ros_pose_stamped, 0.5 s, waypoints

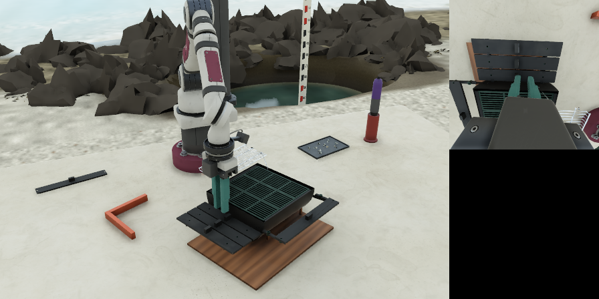R 427 -46 111, 1 0 -100, -91 -42 0, 15. Camera 1349 -299 773, -85 24 -47, 29 96 -3
pose: {position: {x: 0.4275, y: -0.0461, z: 0.1112}, orientation: {x: -0.844, y: 0.537, z: -0.003, w: 0.000}}
gripper: {position: 0.0147}

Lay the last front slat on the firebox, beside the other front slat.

pose: {position: {x: 0.2941, y: -0.1599, z: 0.1130}, orientation: {x: -0.660, y: 0.752, z: 0.000, w: 0.001}}
gripper: {position: 0.0317}
